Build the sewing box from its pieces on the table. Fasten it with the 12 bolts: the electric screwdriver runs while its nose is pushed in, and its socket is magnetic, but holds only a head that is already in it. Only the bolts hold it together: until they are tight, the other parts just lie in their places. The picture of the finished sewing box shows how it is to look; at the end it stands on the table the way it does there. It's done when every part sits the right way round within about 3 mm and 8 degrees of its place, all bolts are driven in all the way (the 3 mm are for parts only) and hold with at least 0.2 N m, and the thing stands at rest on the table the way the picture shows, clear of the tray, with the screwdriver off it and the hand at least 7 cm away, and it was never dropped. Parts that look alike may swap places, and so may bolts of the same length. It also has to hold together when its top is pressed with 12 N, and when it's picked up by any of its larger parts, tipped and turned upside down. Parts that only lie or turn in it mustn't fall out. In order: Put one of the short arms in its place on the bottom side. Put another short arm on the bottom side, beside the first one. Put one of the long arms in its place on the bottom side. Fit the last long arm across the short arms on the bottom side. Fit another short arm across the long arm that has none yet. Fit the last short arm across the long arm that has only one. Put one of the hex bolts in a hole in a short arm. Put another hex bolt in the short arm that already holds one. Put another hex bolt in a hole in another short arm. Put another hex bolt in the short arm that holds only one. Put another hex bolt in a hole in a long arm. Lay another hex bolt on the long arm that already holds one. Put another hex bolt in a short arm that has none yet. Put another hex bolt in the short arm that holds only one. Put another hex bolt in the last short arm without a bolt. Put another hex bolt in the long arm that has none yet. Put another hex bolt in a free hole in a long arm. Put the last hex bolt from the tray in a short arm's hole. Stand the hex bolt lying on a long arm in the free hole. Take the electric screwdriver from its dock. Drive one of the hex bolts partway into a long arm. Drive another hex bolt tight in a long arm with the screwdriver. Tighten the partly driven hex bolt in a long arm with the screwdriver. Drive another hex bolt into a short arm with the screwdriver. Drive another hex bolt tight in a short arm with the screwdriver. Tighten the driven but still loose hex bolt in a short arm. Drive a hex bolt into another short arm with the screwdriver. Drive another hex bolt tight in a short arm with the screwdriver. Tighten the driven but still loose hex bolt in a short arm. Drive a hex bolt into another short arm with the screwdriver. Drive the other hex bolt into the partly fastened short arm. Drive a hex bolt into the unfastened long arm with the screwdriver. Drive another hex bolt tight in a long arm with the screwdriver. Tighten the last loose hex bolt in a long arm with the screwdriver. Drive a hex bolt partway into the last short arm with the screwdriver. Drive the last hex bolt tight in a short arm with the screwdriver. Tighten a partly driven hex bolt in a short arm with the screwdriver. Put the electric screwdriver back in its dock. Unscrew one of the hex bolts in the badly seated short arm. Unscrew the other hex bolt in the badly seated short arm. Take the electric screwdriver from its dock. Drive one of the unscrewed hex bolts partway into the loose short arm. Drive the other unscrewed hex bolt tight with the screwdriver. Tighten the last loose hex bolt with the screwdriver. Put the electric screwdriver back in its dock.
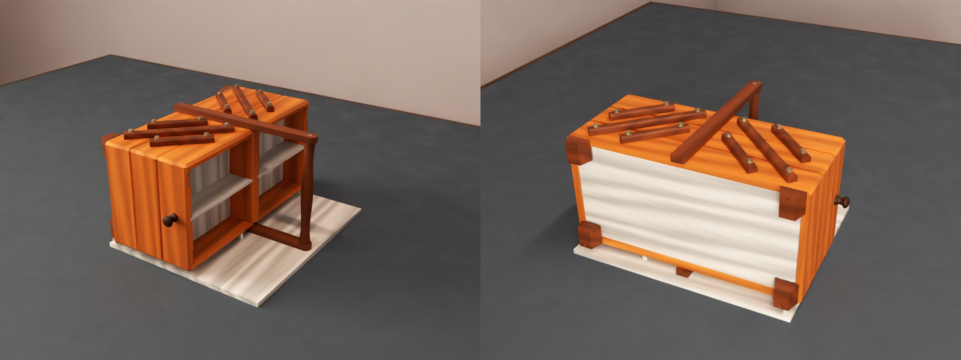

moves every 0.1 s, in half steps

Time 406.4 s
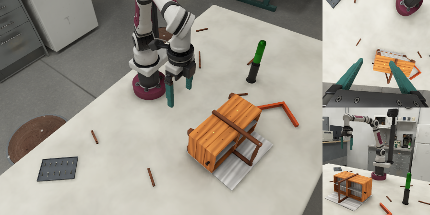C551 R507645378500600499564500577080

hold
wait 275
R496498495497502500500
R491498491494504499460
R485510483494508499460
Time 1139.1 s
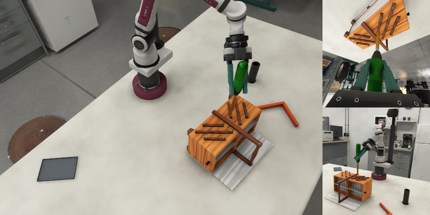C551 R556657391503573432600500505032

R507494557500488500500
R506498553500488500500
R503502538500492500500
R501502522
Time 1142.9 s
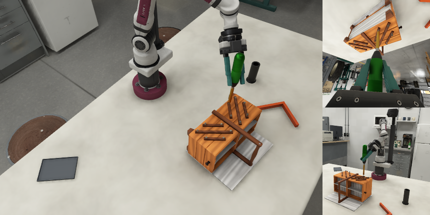C551 R557659401509573432599499513032

R500508500
R500506500
R498506501
R498506501
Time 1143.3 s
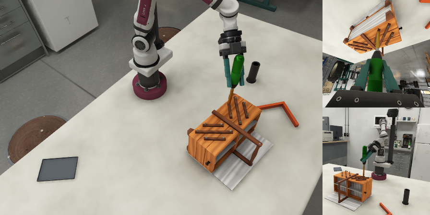C551 R557660401509573432599499513032

R500506500
R500508500501500502500
R500510500
hold
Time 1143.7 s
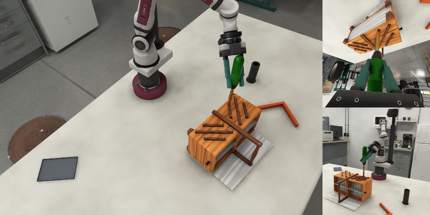C551 R557661401509573432599500513032

hold
hold
hold
hold
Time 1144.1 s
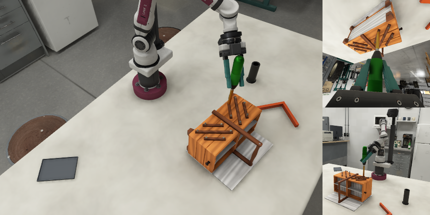C551 R557661401509573432599500513032

hold
R501504502
hold
hold
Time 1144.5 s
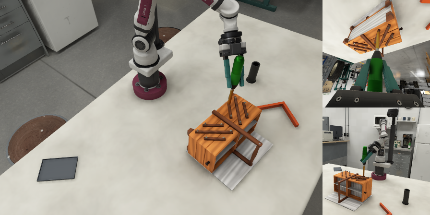C551 R557661401509573432599500513032

hold
hold
hold
hold
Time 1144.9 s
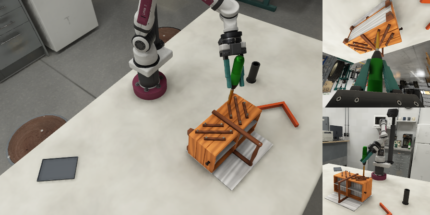C551 R557661401509573432599500513032

hold
hold
hold
hold
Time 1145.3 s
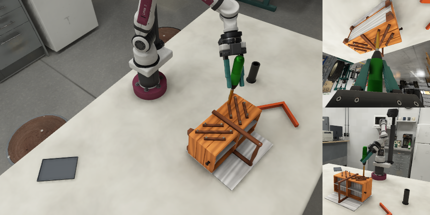C551 R557661401509573432599500513032

hold
hold
hold
hold
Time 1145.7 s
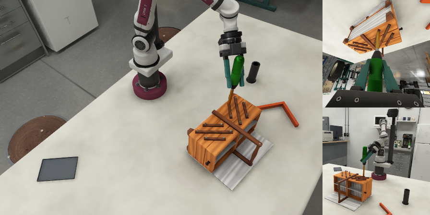C551 R557661401509573432599500513032

hold
hold
hold
hold
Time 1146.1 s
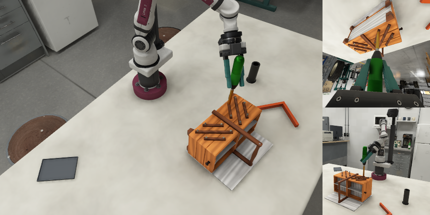C551 R557661401509573432599500513032

hold
R500506500
hold
hold
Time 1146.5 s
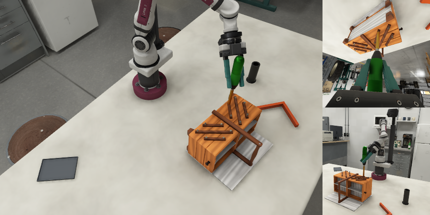C551 R557662401509573432599500513032

hold
hold
hold
hold
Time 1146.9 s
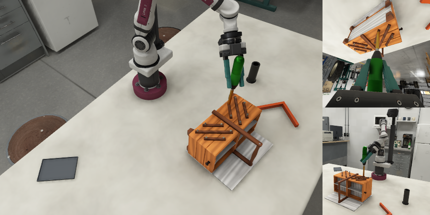C551 R557662401509573432599500513032

hold
hold
hold
hold
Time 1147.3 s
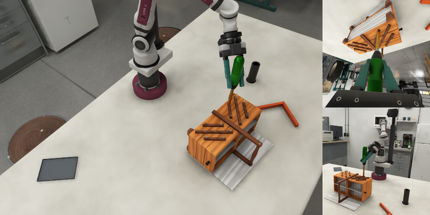C551 R557662401509573432599500514032

hold
hold
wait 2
R500500500
R501496502
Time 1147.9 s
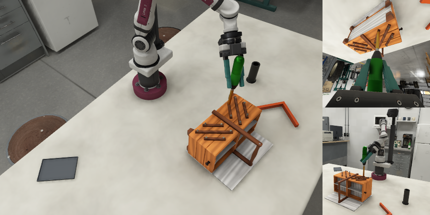C551 R557661401509573432599500513032

R501490502
R498486501
R498486501
R499488498
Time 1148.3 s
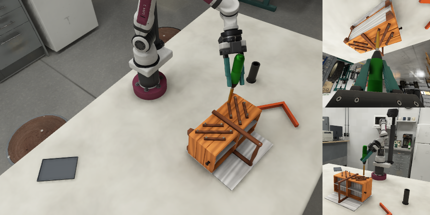C551 R557660401509573432599500513032

R502486499
R510484500500498500500
R529486499500492500500
R546490499499486498500
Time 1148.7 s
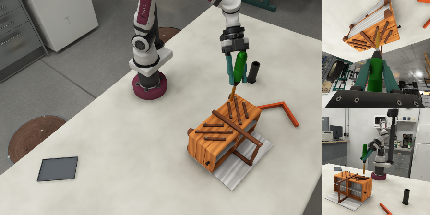C551 R559657401510573433599500515032

R556494499499482498500
R558496498499482498500
R543500498500486500500
R524500500499490498500
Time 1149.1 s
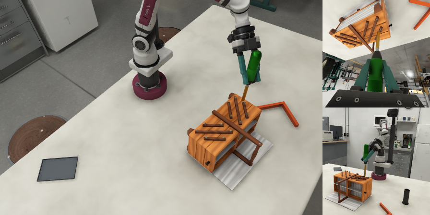C551 R570656400518573434597500526032

R510500500499496498500
hold
hold
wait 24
R500500500
